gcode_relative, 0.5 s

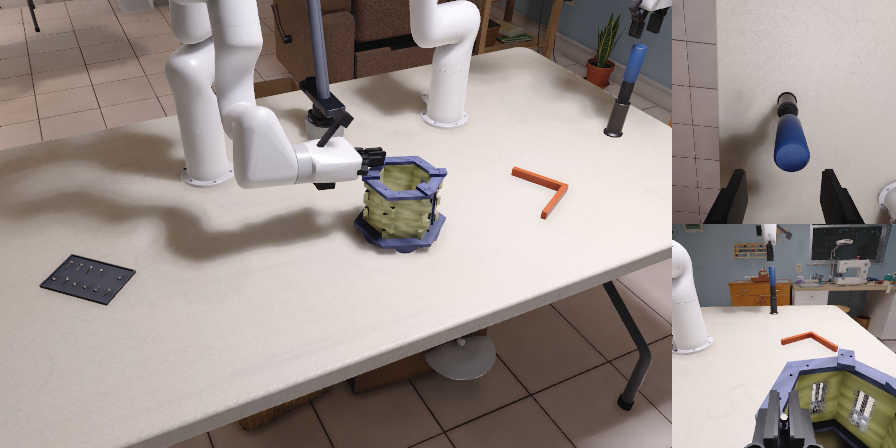R 374 -59 914, -1 99 -16, 100 1 -2, 6. L 305 697 1045, 0 0 -100, 10 -99 0, 56. Camera 1307 -566 1572, -72 33 -62, 42 91 0

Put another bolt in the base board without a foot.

T1 G91 G1 X0.0 Y0.0 Z0.0 A0.0 B0.0 C0.0 S12.4
